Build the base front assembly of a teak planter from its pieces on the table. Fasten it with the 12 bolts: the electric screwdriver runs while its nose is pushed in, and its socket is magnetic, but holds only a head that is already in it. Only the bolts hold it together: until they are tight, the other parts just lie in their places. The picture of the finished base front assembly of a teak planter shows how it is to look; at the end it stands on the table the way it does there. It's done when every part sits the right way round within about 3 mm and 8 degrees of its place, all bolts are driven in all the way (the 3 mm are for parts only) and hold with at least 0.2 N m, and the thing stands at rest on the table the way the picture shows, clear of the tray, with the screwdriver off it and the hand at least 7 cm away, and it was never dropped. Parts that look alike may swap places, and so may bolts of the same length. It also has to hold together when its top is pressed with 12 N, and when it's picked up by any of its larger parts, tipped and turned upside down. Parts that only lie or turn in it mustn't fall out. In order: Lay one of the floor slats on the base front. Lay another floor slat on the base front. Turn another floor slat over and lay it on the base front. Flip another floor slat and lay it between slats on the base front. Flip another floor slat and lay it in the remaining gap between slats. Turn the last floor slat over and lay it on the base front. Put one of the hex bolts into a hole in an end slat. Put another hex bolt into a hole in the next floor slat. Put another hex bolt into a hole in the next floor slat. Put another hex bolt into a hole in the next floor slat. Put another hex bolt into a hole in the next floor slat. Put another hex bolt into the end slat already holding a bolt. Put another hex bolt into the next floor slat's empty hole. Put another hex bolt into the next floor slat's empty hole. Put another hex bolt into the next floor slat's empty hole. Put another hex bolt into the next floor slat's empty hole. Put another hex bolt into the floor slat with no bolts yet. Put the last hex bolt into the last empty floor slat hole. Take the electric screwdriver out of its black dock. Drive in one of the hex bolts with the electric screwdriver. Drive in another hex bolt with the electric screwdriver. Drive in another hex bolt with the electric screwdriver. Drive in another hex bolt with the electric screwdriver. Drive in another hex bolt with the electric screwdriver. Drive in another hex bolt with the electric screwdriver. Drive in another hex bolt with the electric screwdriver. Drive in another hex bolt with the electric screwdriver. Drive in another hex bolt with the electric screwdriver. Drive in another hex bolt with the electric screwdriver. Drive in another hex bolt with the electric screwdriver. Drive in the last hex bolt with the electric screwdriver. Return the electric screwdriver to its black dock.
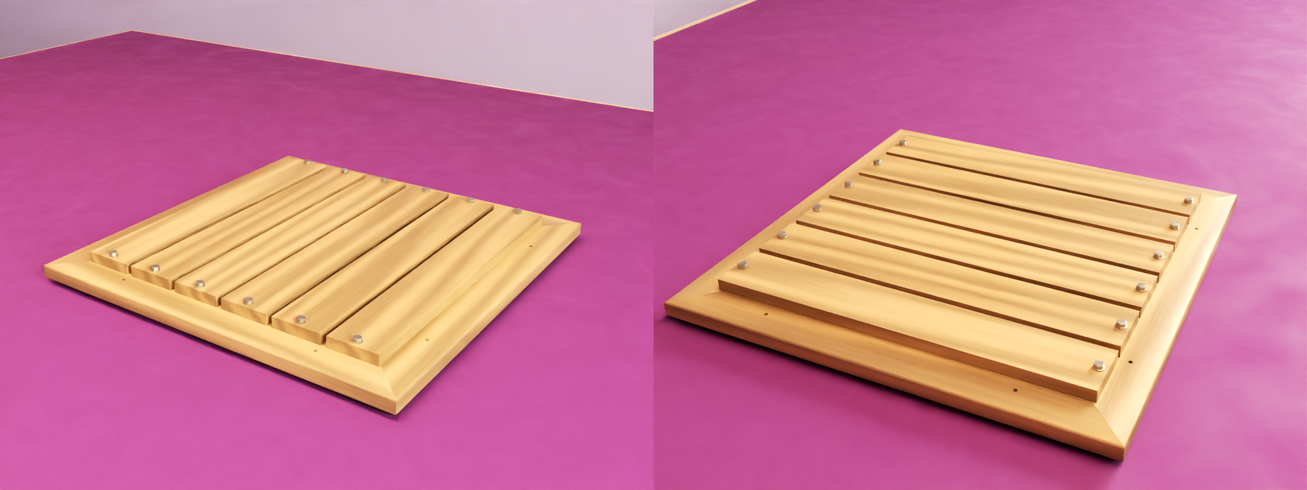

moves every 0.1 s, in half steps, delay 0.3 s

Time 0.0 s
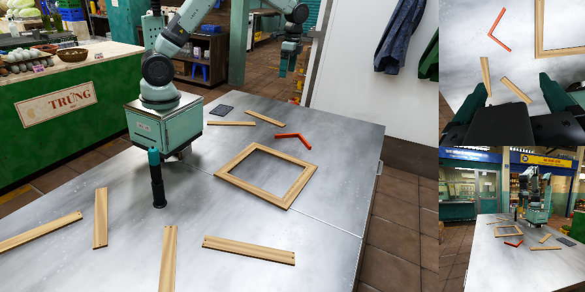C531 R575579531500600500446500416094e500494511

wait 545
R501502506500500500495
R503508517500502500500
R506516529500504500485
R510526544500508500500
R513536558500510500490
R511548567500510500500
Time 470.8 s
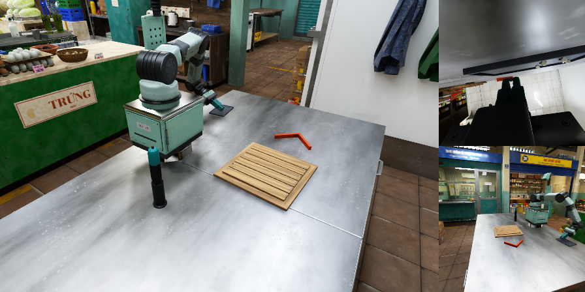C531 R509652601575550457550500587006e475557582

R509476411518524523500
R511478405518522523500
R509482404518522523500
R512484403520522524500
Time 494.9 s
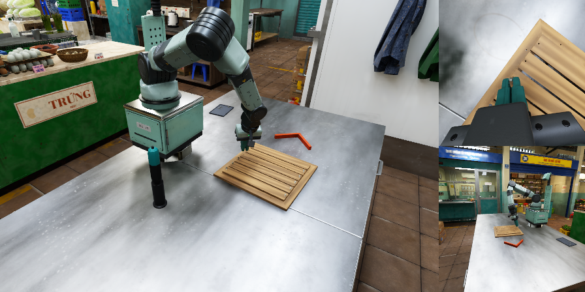C531 R530645484495594535598498517006e496526430

R501518498
R500516500
R500512500
R500506500
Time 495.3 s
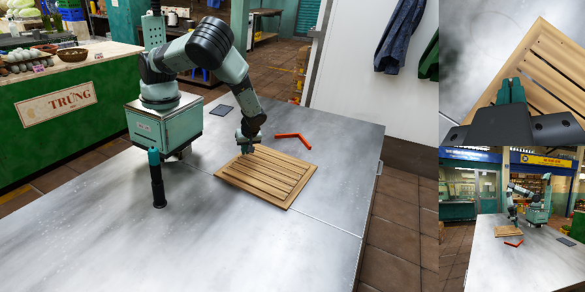C531 R531649483497592538599497517006e495531427

R500504500
hold
R500504500
hold
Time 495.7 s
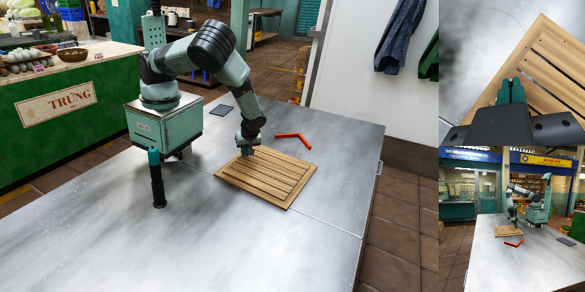C531 R531652483497592538598497517006e497533427

hold
R500502500
hold
R500504500
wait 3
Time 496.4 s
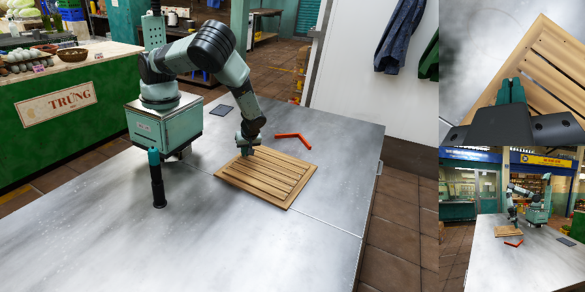C531 R531652483496592538598497517006e496533427

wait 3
Re511488513
hold
hold
R500500500
R499496502
R499492502
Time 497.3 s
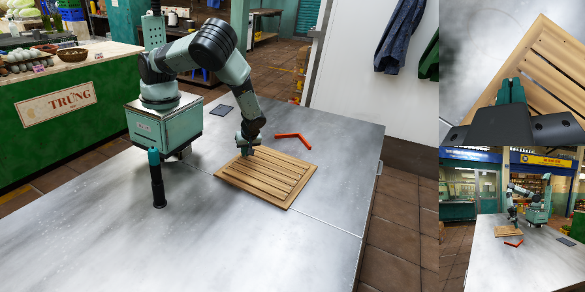C531 R531652483497592538599497517006e497532428

R499494502
hold
hold
hold
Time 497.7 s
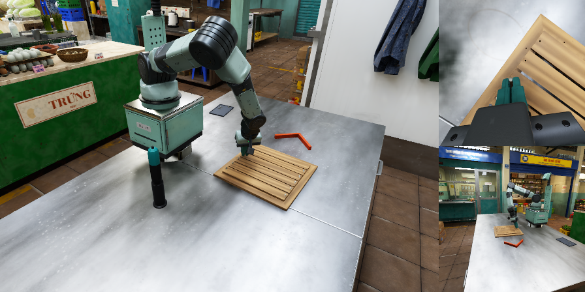C531 R531651484497592538599497517006e497531429

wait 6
R501502498
R501504496
R501504496
hold
R500502500
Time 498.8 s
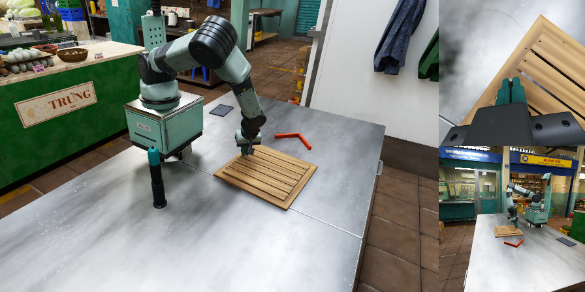C531 R531651484497592538599497517006e497531428

R500504500
R500504500
R500504500
R500504500
